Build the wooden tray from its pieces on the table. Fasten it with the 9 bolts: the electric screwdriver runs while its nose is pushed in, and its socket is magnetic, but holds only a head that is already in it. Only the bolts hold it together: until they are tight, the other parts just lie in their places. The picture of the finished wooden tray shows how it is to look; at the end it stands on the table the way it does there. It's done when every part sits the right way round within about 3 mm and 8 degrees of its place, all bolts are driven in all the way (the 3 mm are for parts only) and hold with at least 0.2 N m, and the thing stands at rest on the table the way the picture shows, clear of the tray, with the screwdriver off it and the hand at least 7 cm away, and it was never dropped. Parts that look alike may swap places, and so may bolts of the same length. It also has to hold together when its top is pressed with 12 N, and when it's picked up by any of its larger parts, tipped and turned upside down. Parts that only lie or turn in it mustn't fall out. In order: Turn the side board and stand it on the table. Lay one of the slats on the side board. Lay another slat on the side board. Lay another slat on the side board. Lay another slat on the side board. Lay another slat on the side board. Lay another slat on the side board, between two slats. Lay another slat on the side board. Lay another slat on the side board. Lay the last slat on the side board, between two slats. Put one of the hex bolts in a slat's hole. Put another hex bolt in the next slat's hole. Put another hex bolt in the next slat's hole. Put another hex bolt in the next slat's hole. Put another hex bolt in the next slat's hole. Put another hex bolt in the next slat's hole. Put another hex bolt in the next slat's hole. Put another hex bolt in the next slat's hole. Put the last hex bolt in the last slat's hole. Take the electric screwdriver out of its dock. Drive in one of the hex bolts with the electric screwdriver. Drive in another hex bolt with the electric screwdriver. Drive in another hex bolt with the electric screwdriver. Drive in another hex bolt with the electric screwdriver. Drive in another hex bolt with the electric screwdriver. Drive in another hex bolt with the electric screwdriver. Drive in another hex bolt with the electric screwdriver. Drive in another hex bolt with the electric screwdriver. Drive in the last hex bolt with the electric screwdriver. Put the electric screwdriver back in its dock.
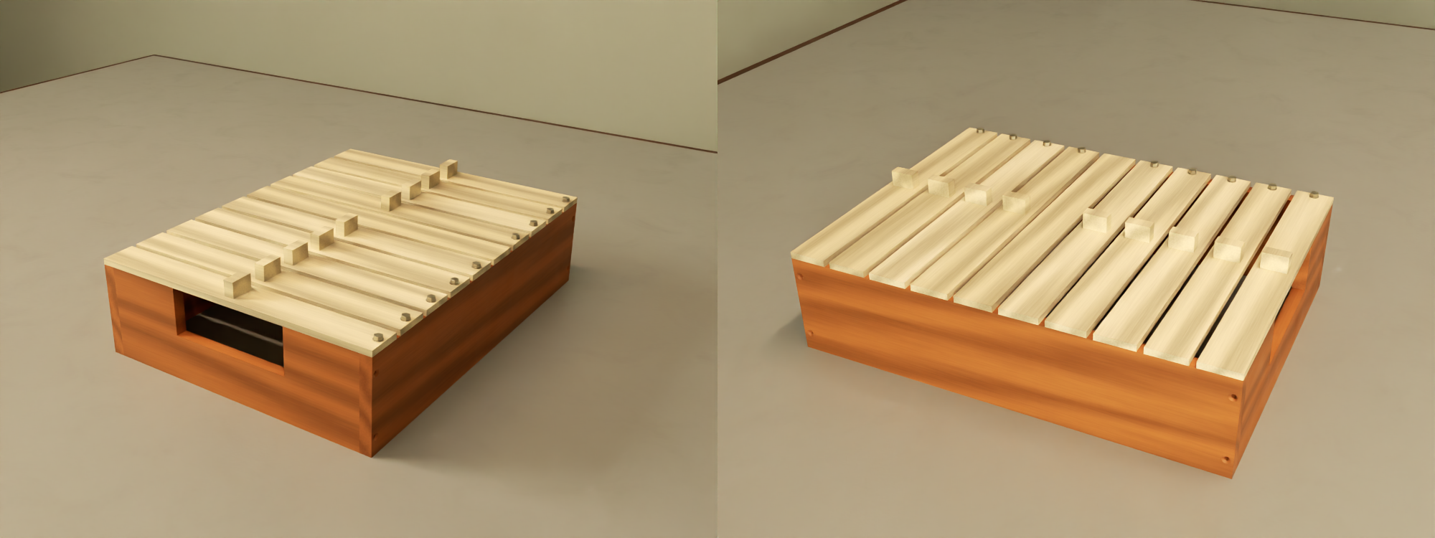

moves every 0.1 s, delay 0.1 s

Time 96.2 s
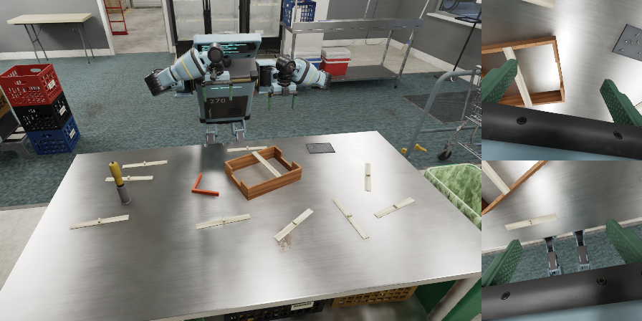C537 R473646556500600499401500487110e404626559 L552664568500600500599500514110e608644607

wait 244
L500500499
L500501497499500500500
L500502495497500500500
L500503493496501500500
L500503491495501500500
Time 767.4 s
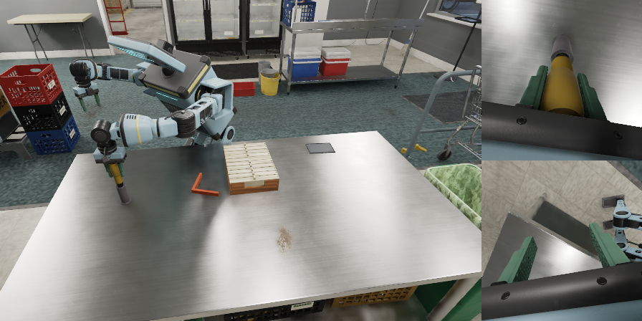C537 R292680605499600500560500580070e286653676 L367697477500600500400500494037e441647499

L500503501
L500504500
L500504500
L500503500
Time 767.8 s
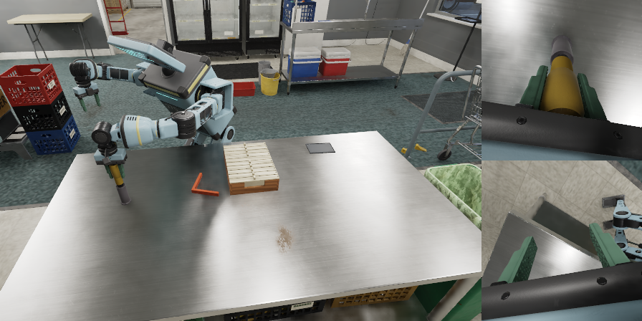C537 R292680605499600500560500580070e286653676 L367699477500600499400500494037e441647499

L500499500500500500500
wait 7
L500499501500500500527
L501500501501500500500
hold
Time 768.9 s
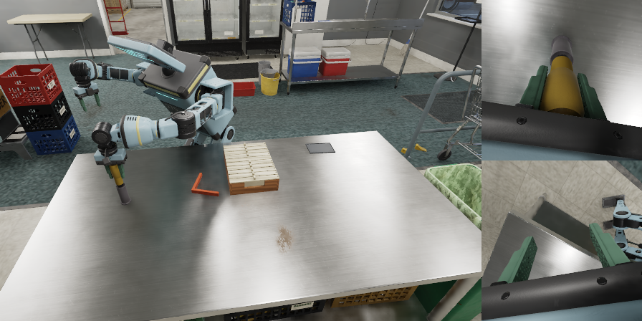C537 R292680605499600500560500580070e286653676 L367699478500600499400500494049e441647499

hold
hold
L500498500
L500493500
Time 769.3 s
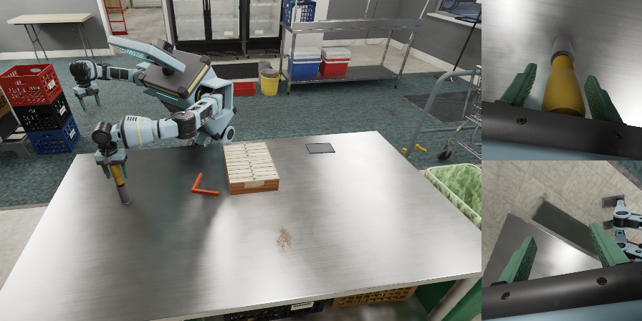C537 R292680605499600500560500580070e286653676 L368698478500600500400500494064e441647499

L500484500
L500474500
L500466500
L501461501
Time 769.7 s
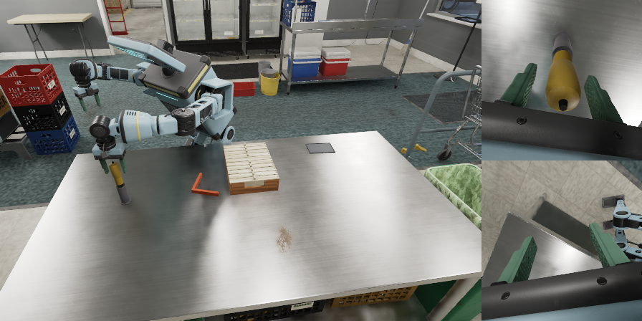C537 R292680605499600500560500580070e286653676 L368688478500600500400500494064e441642500

L502461505
L503464510
L507474520
L513487531
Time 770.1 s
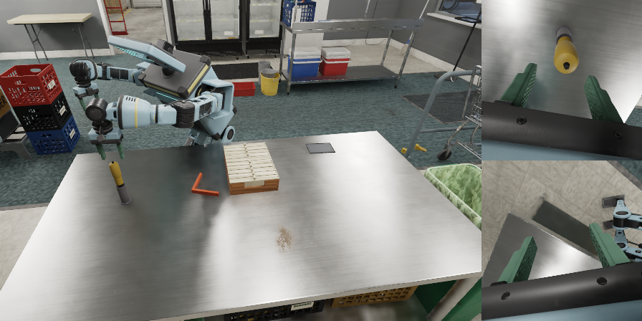C537 R292680605499600500560500580070e286653676 L369673483499600500400499495064e442635501

L515496535
L513498533
L510499525
L507500516
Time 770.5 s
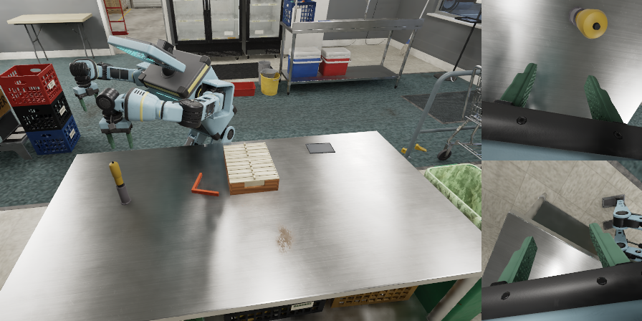C537 R293680605499600500560500580070e286653676 L375671496499600500400499494064e450634499

L503500509
hold
hold
hold
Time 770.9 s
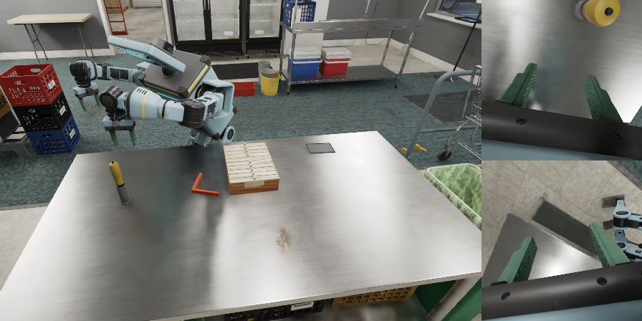C537 R292680605499600500560500580070e286653676 L376671499500600500400500494064e451634499

hold
hold
hold
hold
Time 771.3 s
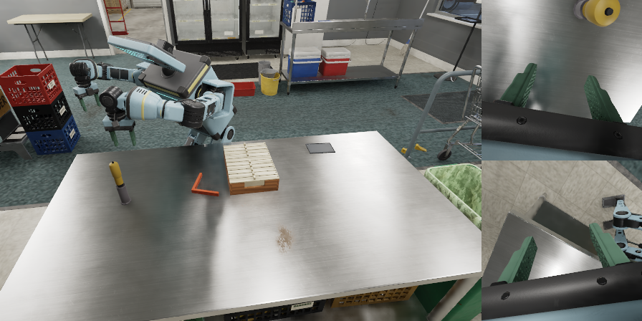C537 R292680605499600500560500580070e286653676 L376671499500600500400500494064e451634499

hold
hold
hold
hold
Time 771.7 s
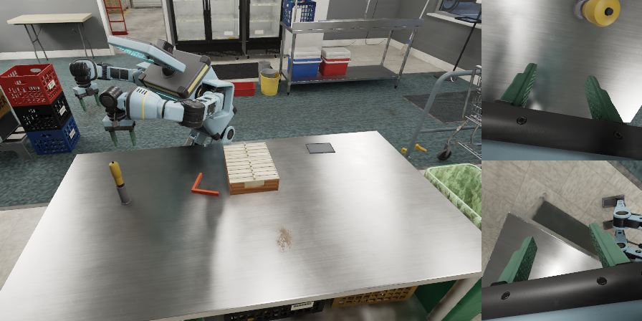C537 R292680605499600500560500580070e286653676 L376671499500600500400500494064e451634499

done
